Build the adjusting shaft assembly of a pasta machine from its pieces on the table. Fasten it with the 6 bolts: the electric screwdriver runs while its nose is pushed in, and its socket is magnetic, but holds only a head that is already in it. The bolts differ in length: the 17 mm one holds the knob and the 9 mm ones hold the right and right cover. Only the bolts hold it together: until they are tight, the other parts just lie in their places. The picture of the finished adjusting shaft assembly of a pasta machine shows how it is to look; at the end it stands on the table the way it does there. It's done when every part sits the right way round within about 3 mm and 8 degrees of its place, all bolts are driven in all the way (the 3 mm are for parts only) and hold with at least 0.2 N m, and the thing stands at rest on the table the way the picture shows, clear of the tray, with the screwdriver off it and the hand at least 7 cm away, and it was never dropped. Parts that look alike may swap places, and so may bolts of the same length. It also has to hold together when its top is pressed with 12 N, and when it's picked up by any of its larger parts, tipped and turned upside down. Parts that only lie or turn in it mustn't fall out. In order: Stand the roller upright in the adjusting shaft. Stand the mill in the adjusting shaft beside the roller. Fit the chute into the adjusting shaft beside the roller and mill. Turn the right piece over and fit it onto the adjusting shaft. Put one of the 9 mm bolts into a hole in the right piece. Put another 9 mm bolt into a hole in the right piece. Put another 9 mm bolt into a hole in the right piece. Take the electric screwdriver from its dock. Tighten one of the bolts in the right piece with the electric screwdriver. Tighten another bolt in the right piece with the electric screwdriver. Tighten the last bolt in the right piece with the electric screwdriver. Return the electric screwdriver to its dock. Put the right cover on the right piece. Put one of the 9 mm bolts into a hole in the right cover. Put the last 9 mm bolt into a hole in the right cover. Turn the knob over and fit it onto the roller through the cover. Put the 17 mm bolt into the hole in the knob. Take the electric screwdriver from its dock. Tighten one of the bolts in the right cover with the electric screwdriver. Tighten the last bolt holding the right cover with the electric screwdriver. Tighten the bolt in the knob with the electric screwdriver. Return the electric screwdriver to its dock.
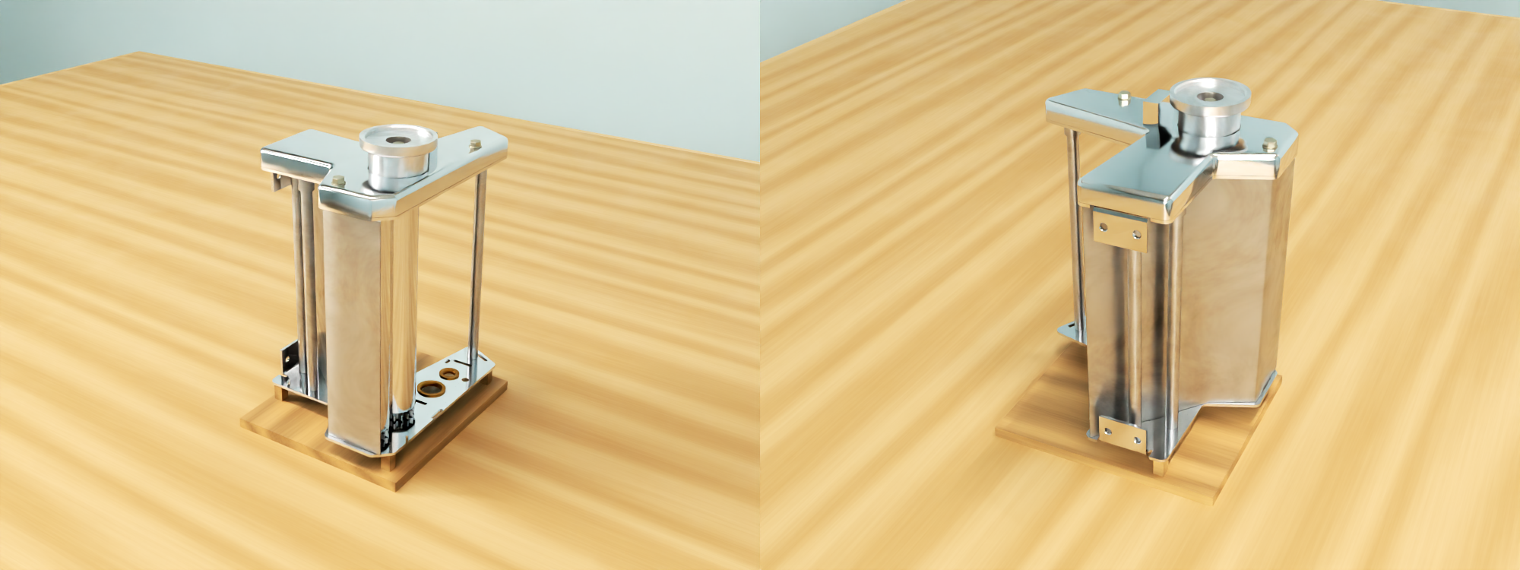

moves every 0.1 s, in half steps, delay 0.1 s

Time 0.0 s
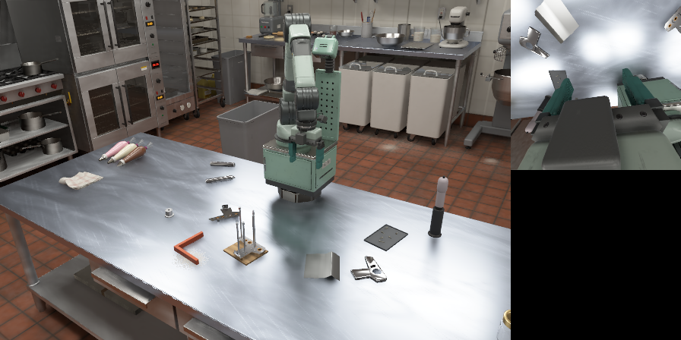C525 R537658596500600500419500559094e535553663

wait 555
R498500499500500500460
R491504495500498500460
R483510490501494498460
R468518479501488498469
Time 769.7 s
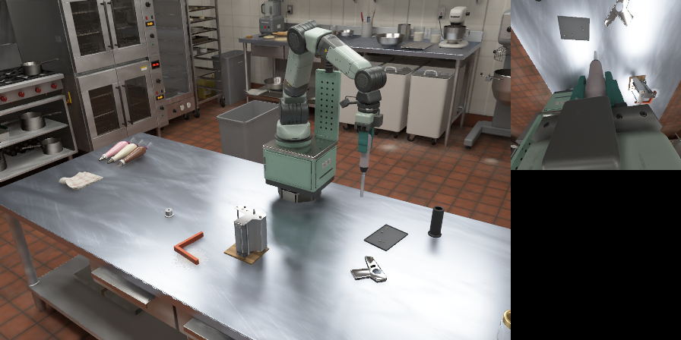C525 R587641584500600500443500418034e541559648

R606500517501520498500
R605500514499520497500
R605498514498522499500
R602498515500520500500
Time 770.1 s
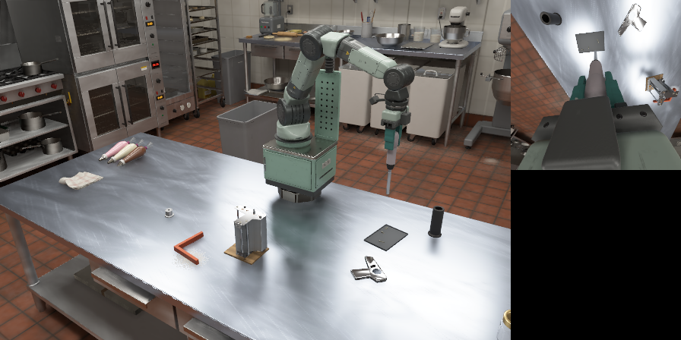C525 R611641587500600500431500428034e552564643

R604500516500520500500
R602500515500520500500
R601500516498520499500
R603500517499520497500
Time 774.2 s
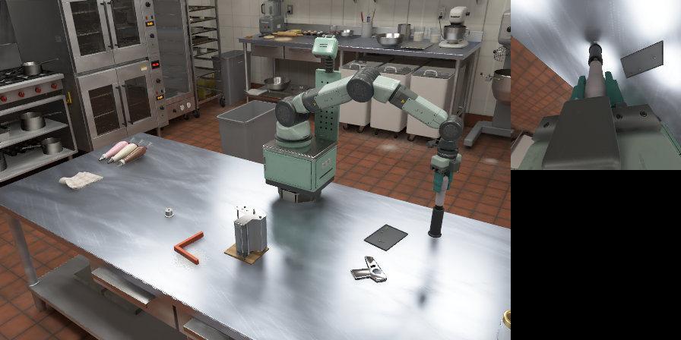C525 R659688595500600500411500454034e593600633

R500508500
R499508502
R499496502
hold
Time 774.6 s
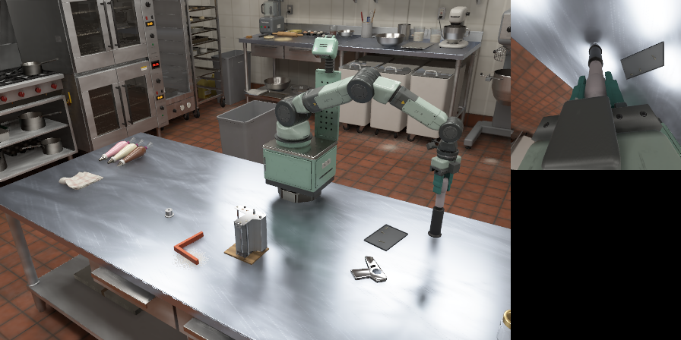C525 R659690595500600499411500454034e593600633

hold
hold
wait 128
R500500500500500500518
hold
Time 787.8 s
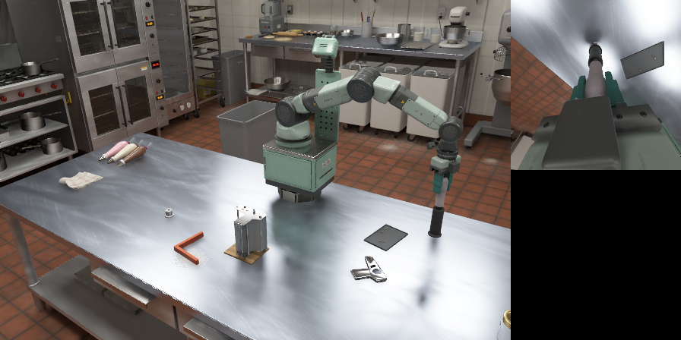C525 R659689595500600499411500454034e593600633

hold
hold
R500500500
R500490500
R500476500
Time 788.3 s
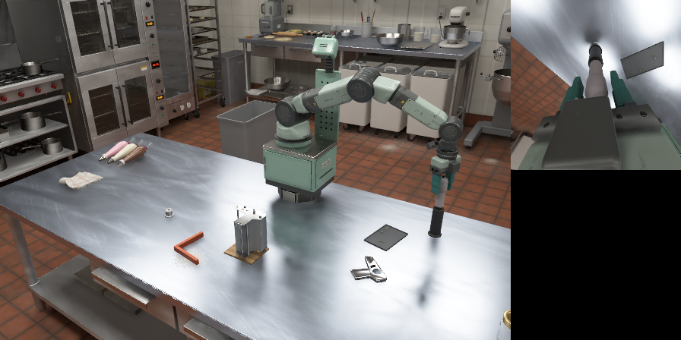C525 R659689595500600499411500454052e593600633

R500454500
R498434499500500500466
R496424495503494499500
R490428494503488499500
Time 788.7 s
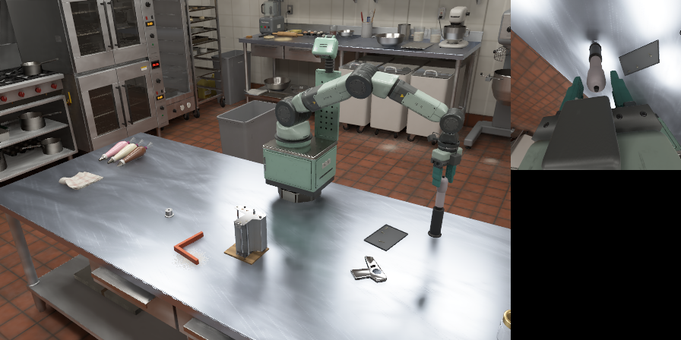C525 R658680595500600499411500454052e591596634

R481448489503482499500
R471466481503474499500
R458490473504468500500
R448506466504464500500
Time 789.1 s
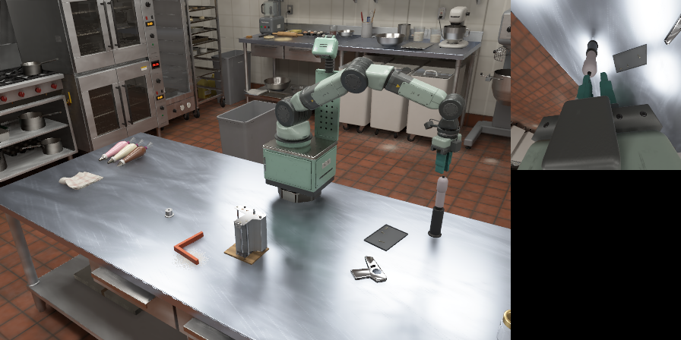C525 R654668592501600502418502442018e586591633

R439520458504464498500
R435530456504464498500
R428536452503466499500
R424542447501466498500
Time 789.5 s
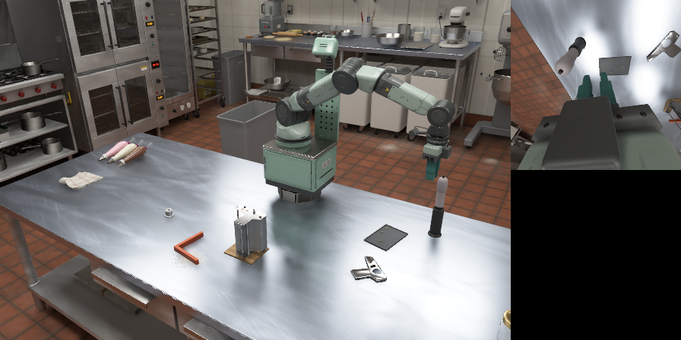C525 R642671584501600505437504423018e577590627

R424544447500468496500
R427548451500468496500
R423552449499470497500
R426556448498470499500
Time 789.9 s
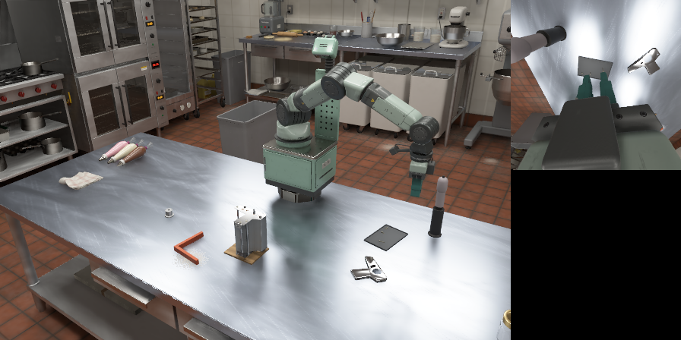C525 R626681573502600506458506409018e567593619

R426558448498470499500
R428558449498470499500
R428560449498468499500
R431562451496466500500
